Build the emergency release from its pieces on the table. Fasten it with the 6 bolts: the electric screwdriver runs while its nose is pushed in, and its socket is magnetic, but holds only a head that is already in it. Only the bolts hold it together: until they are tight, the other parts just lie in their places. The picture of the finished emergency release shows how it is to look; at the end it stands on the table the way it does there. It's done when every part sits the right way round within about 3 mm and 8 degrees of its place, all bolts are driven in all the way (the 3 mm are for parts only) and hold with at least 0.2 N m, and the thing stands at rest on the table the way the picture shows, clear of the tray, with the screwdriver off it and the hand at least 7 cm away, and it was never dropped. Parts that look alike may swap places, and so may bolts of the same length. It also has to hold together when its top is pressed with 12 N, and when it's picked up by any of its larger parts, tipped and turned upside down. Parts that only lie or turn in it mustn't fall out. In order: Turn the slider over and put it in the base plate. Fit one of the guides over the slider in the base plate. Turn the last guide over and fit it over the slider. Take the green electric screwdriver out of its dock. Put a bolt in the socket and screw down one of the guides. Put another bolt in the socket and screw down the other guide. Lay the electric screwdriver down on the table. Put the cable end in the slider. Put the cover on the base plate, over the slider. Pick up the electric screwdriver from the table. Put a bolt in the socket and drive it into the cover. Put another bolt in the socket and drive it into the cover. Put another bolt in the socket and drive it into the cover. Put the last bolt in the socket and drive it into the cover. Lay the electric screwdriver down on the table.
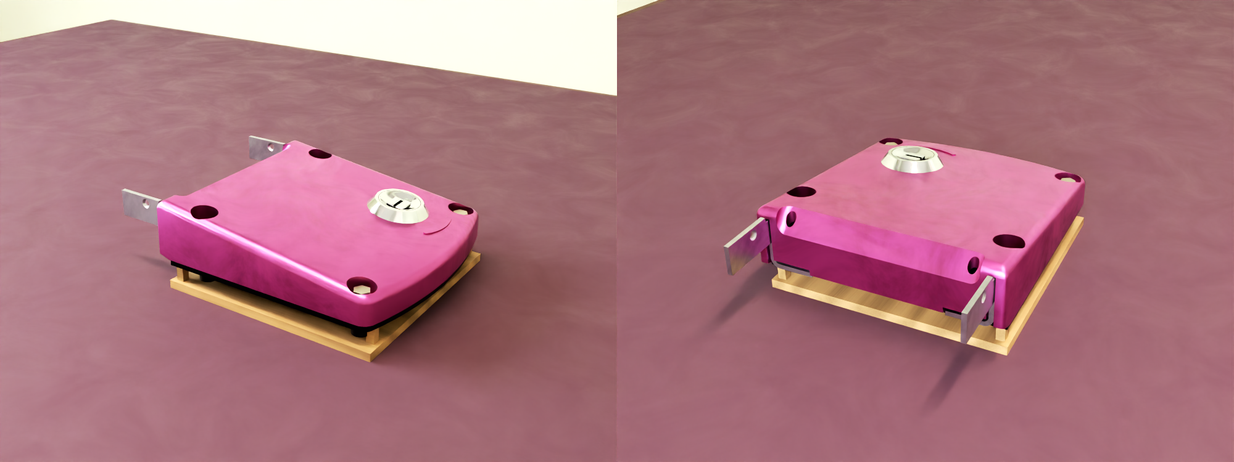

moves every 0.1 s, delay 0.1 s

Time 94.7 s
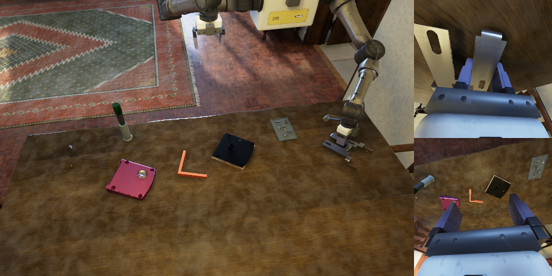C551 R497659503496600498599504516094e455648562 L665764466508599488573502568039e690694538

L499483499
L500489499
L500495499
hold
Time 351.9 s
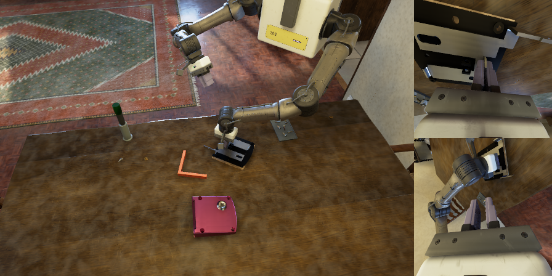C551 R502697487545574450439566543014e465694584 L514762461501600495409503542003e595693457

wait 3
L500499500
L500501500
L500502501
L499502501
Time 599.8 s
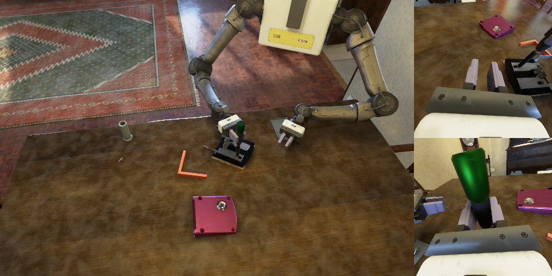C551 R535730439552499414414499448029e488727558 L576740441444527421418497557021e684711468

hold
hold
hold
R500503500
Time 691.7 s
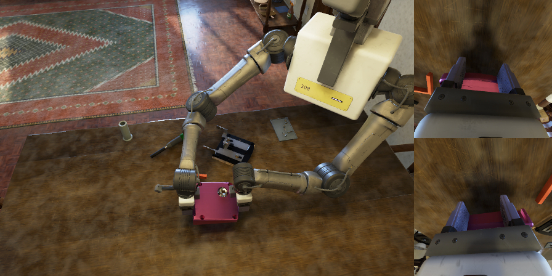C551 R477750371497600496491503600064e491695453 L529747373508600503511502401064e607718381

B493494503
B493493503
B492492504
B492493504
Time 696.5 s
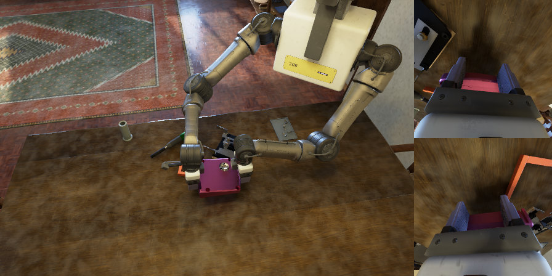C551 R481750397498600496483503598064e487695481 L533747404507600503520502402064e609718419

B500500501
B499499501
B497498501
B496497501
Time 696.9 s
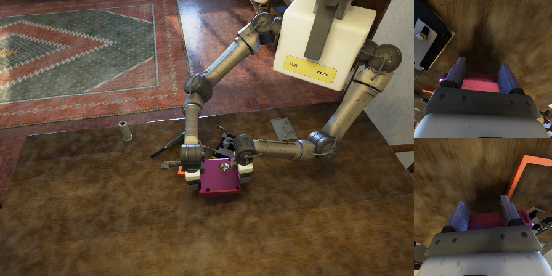C551 R481749397498600496482503598064e487695481 L533747404507600503520502402064e610718420

B495496502
B494495503
B494495503
B493495503
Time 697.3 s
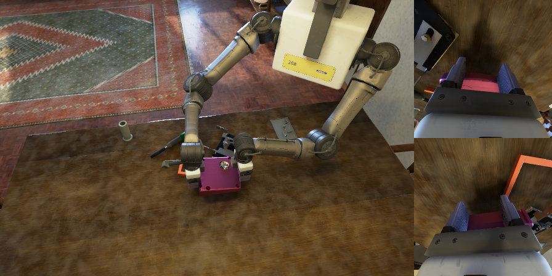C551 R482749399498600496482503598064e487695482 L533747406507600503521502402064e610718422

B493494503
B492493503
B491494503
B491494504
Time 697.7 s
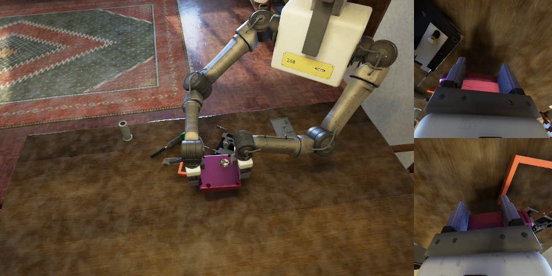C551 R482749402497600496481503598064e486695485 L533747409507600503522502402064e610718426

B492493504
B492493504
B491494503
B491494503
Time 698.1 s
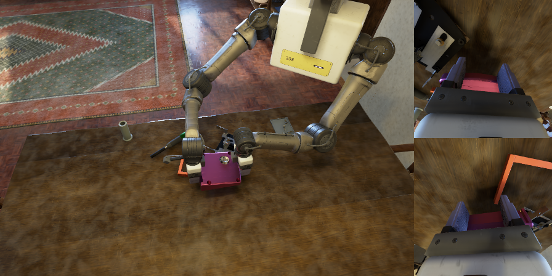C551 R482749405498600496480503598064e486695488 L534747413507600503523502403064e610718430

B492494503
B493495503
B494495503
B495495503
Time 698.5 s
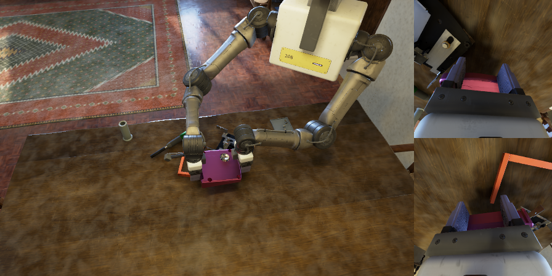C551 R483749408498600496479503598064e486695491 L535747416507600503524502403064e610718434

B495497502
B496498501
R513501499 B497498501
B498498501
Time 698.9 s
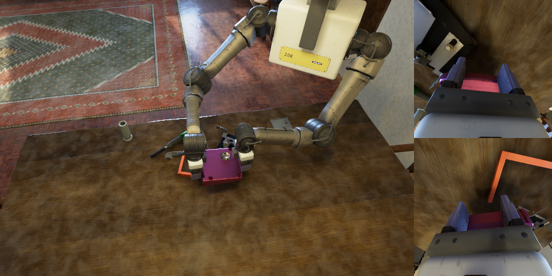C551 R484750409498600496478503598064e486695493 L535748418507600504524502403064e611718437

hold
hold
B499499501
B497498501
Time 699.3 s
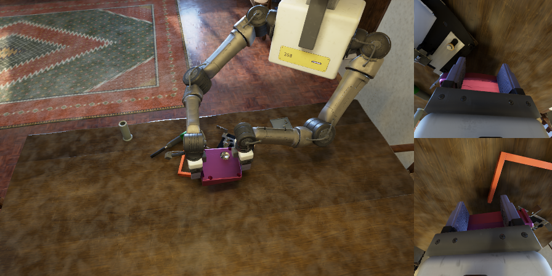C551 R484749410498600496478503598064e486695493 L535747418507600503524502403064e611718438

B496498501
B495497502
B495496502
B494495503
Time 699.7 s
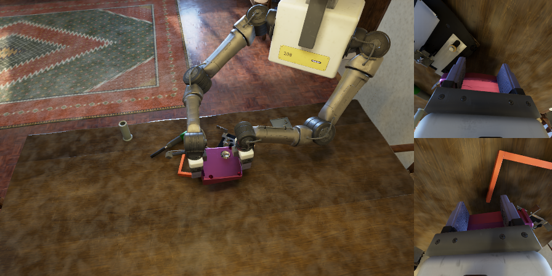C551 R484749411498600496478503597064e486695495 L535747420507600503525502403064e611718439

B493495503
B492495503
B492494503
B491494503
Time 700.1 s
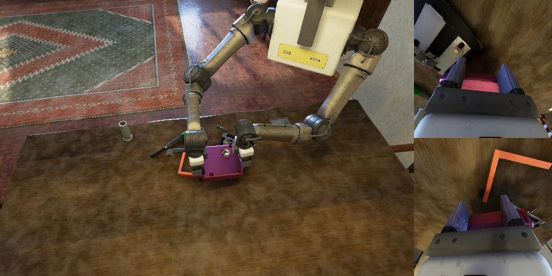C551 R485749414498600496477503597064e486695497 L536747423507600504526502403064e611718443

B491494504
B491493504
B491493504
B491494503
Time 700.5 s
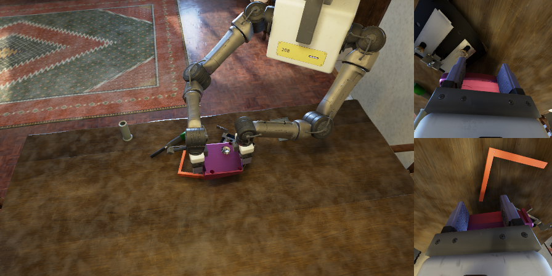C551 R485749417498600496476503597064e485695501 L536747427507600504527502404064e611718449

B492495503
B492495503
B492495503
B493495503
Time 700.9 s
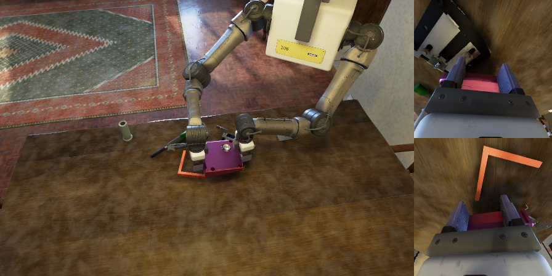C551 R486749420498600496475503597064e485695503 L537747430507600504528502404064e612718452

B494496503
B495497502
B496497502
B497497501
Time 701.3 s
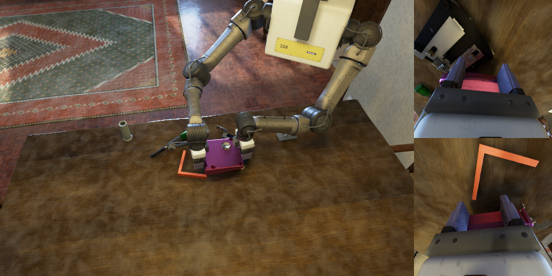C551 R486749422498600496474503597064e485695506 L537747433507600504528502404064e612718455

hold
hold
B499500501
B498499501
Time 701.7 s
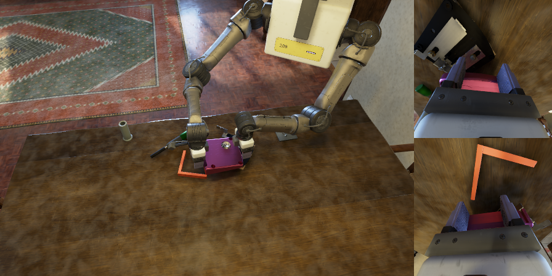C551 R486749422498600496474503597064e485695506 L537747433507600504528502404064e612718456

B497498501
B497498501
B496497502
B495496502
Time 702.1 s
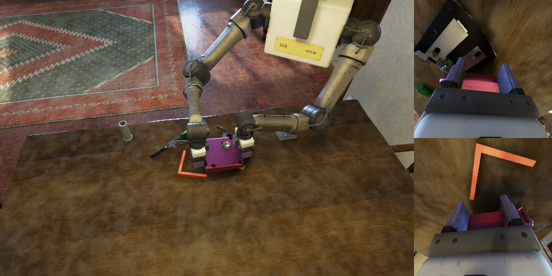C551 R486749423498600496474503596064e485695507 L537747435507600504529502404064e612718457

B493496502
B492496503
B492495504
B492494504
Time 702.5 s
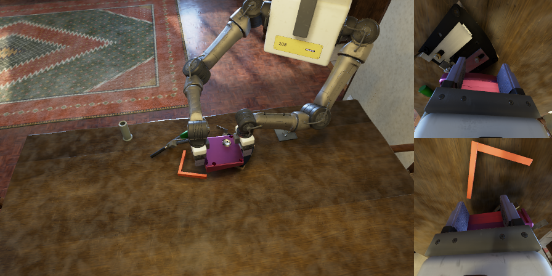C551 R487750426498600496473503596064e485695510 L538747438507600504530502405064e612718461

B491494503
B491494503
B491494503
B491494504
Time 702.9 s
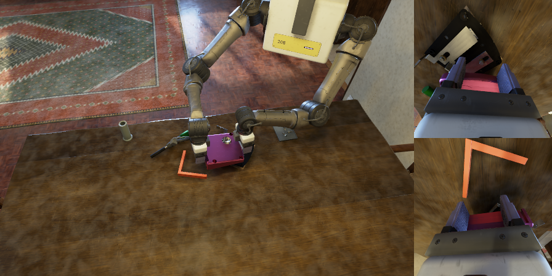C551 R487750429498600496472503596064e484695512 L538747441507600504530502405064e612718464

B491495504
B491495504
B492495503
B493495503
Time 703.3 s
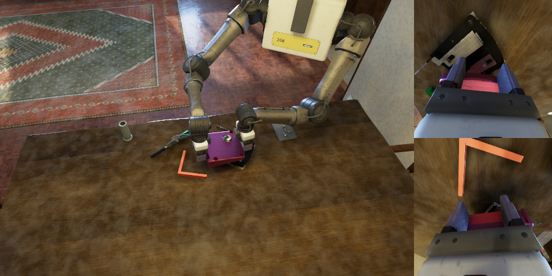C551 R488749432498600496471503596064e484695516 L539747445507600504532502405064e613718470

B493496502
B493496502
B495496502
B496497502
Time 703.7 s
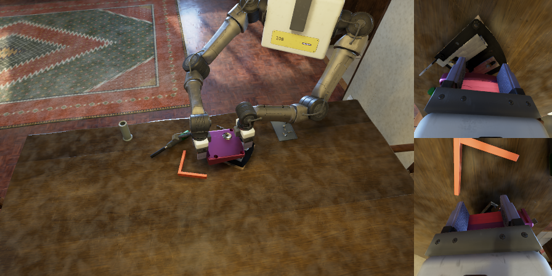C551 R489750435498600496470503595064e484695519 L539747448507600504532502405064e613718473

B497499501
B498499501
hold
B499499500
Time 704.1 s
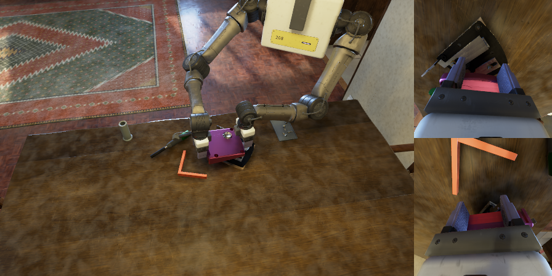C551 R489750436498600496470503595064e484695519 L540747449507600504532502405064e613718474

B498499501
B496498502
B494497502
B493496502
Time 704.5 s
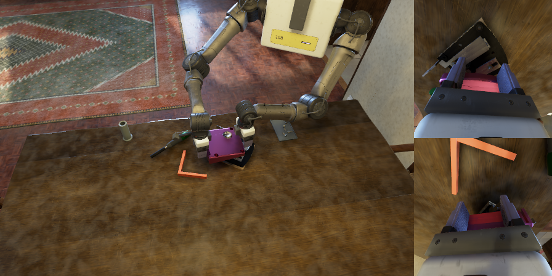C551 R489749437498600496470503595064e484695520 L540747450507600504533502406064e613718476

B492495503
B492495503
B491495504
B491495504
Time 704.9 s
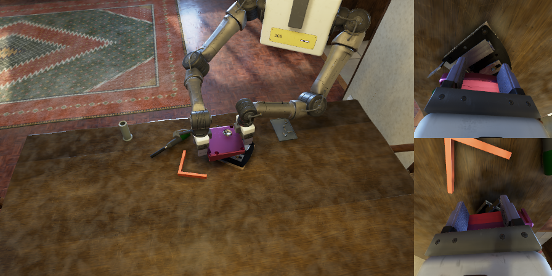C551 R490749439498600496469503595064e484695523 L540747453507600504534502406064e613718479

B492495503
B493495502
B493496502
B494497503
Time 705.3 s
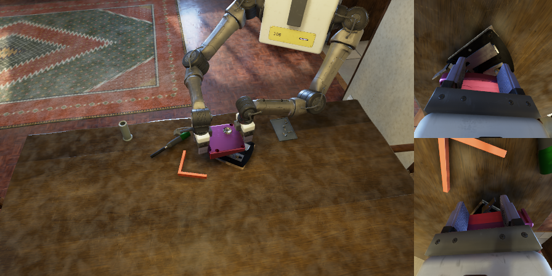C551 R490749442498600496468503595064e484695525 L540747456507600504534502406064e614718483

B496498502
hold
hold
hold
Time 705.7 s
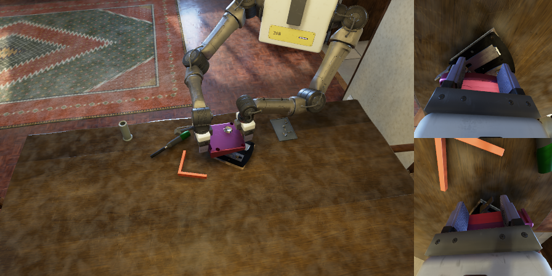C551 R491749443498600496468503595064e484695527 L541747458507600504535502406064e614718485

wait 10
R512501501500499498500 L492494497499500503500
R512501503500501498500 L494494495499502503500
R513500505500504498500 L496494494499505503500
R514500508500507499500 L498494491499508504500
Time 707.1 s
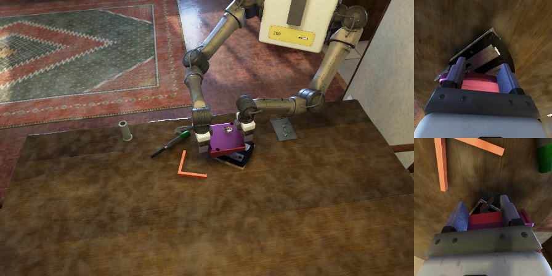C551 R491750444498600496469503595064e484696527 L541747457507600504533501406064e614718485

R516500510500511499500 L501494488499512504500
R517500512500514498500 L502494486500515503500
R518500514500514498500 L501494486500515503500
R519500514500515498500 L500495487500516503500
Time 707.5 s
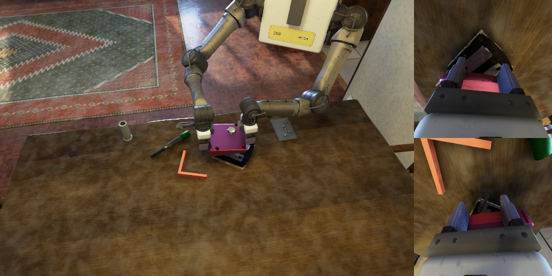C551 R492750448497600496488503599064e481698532 L544747452508600503515502401064e619717480

R520501514499515498500 L500494487500516504500
R522501513499516498500 L500494488500516503500
R522499512499515499500 L499494489500516503500
R522498512499515499500 L497494489501516503500
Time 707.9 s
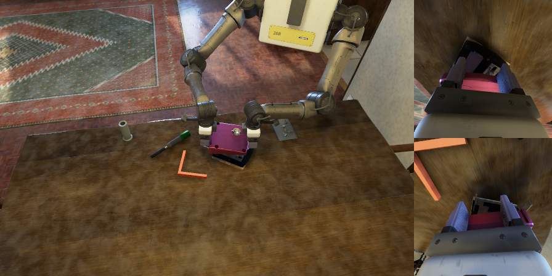C551 R495750453497600497508503600064e480701536 L547747447508600501495502400064e622715477

R523499512499516499500 L496495490501517503500
R524500511499515498500 L496496490501516503500
R523501510499514498500 L495497492501515503500
R521503507499512499500 L494499495501513503500
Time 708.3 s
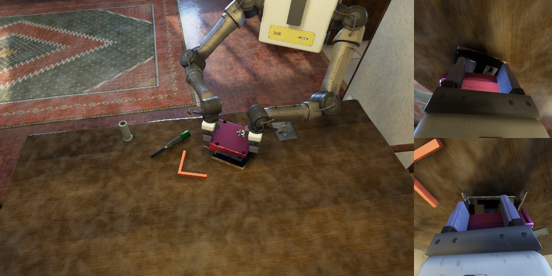C551 R500750459496600498531504595064e479704540 L549747441508600499472502404064e624712473

R517506504499508499500 L492502498501510503500
R515507501499505499500 L492504501501506503500
R512507499 L491504504
R510505497 L491503506
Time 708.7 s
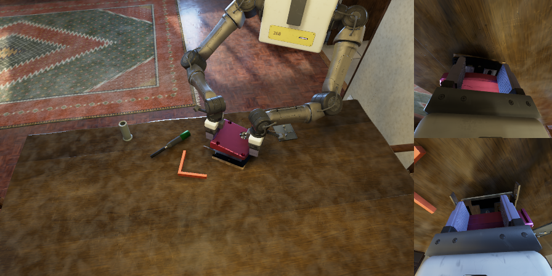C551 R504753463496600498544504590064e480708543 L549750438508600498459502409064e626711471

R509503496 L490500506
L490497505501501503500
R509498495 L490496505
hold
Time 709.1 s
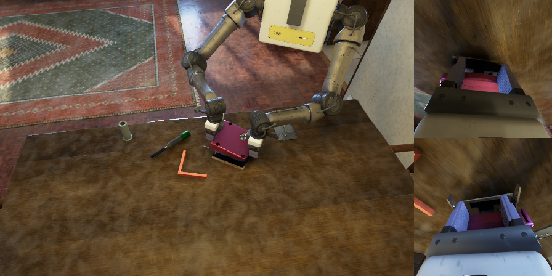C551 R504755463496600498544504590064e481708543 L549752438508600498458502409064e626712472

hold
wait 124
R509499496498500499500 L490497506
R510501496 L491498507500501503500
R511503497497499499500 L492500508499501503500
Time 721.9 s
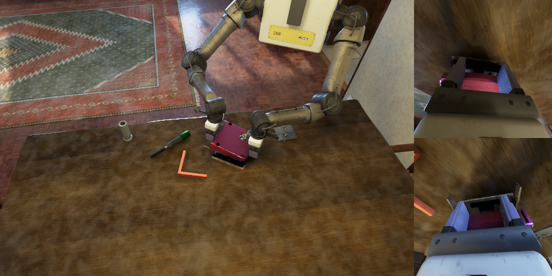C551 R504756463496600497544504589064e481708543 L550752438508600498458501409064e626712472

R511505497496499499500 L492501508499501503500
R510505496 L491502507499501503500
R509505495 L490502506
R509503494 L490501505
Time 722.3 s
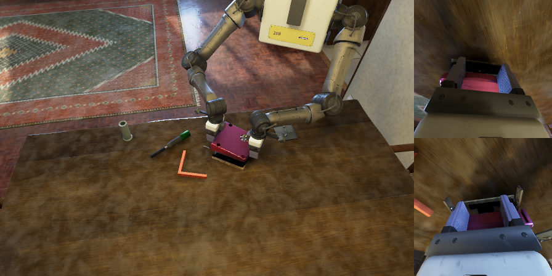C551 R504758464495600495544507590064e481710545 L550755438507600495458498409064e627713472

R508501494
R508499494 L489497505
L489497505502501503500
R509498494501500498500 L490497505503501502500
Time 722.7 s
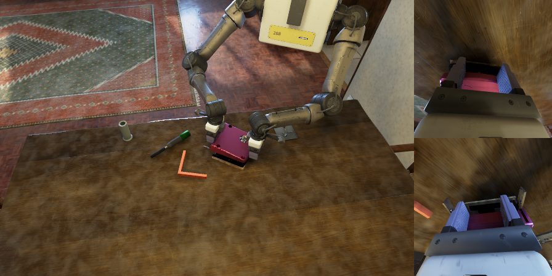C551 R504759463495600495544507590064e481710544 L550756438507600495459499409064e626713473

R510499494501500497500 L490497506504501501500
R509501495501500498500 L490498506
R509501495 L490499507
R510502495 L490500506502501503500
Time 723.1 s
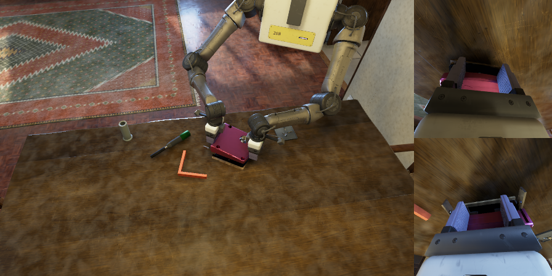C551 R504760463497600498544503590064e482710543 L550757438509600498459502409064e625713473

R509502496 L490501506
R509503496 L490501506
R509502496 L490500507
hold
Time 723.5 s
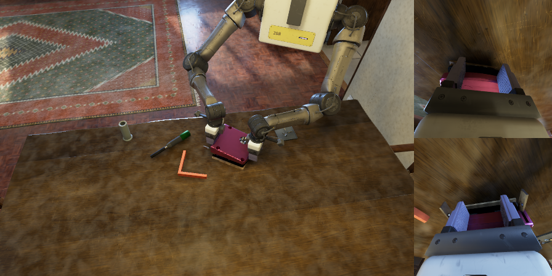C551 R504762463497600498544503590064e482710544 L550759438509600498458502409064e625713473

R509499495 L490497506
hold
hold
hold
hold
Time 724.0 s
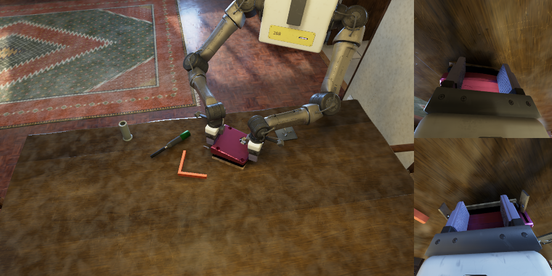C551 R504763463497600498544503590064e482711544 L550759438509600498459502409064e625713473

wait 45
R509499495 L490497506
R509502496 L489500506
R508504496 L489502507501501503500
R508505496498499499500 L489503507
R509505496 L490503506
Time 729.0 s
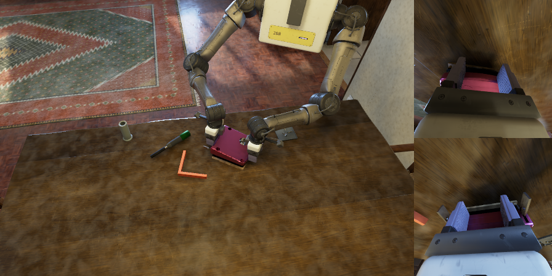C551 R504765464497600498544503590064e483711544 L550761438509600498459502409064e625714474

R509504495 L490502506
R509503495 L490501506
R509503495 L490500506
R509502496 L490500506
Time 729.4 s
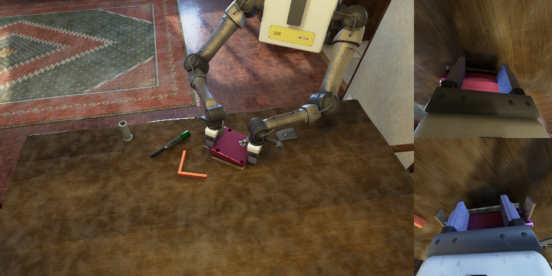C551 R504767463497600497544504590064e483712544 L550764438508600498459502409064e624714475

R510501496 L491499506
R510500495
L491498506
hold
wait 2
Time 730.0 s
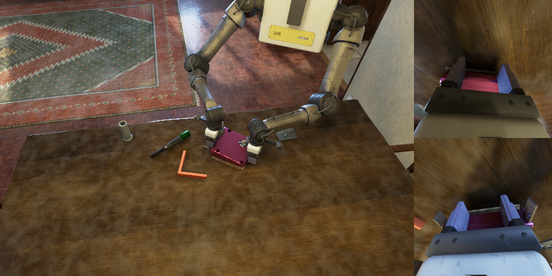C551 R504768463497600498544504590064e484712544 L550764438508600498459502409064e624715475

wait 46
R510498496 L491497506
hold
L491496507500501502500
R510498495498500498500
R509499496
L490497506
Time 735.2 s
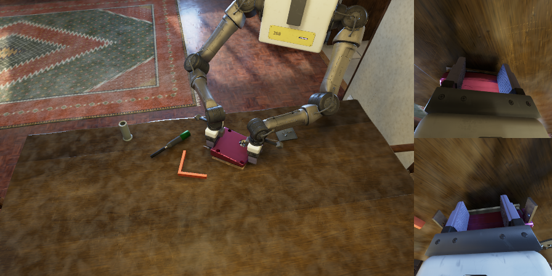C551 R504768463497600497544504590064e484712544 L550764438509600498459502409064e624715475

R509500496 L490498506
R509501496
hold
L490498506
R509501496499500500500
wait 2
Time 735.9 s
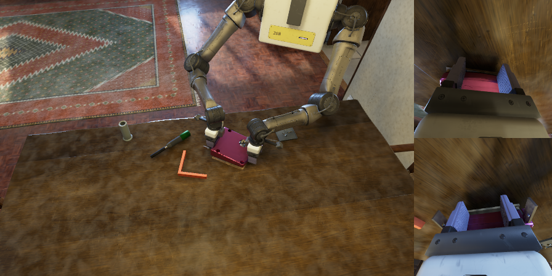C551 R504768463498600497544504590064e484712544 L550764438509600498459502409064e624714475

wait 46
R508501497 L491498505
R505501498 L494498504
R502501499 L498498502
R498500501 L501496501
R495497503 L505494499
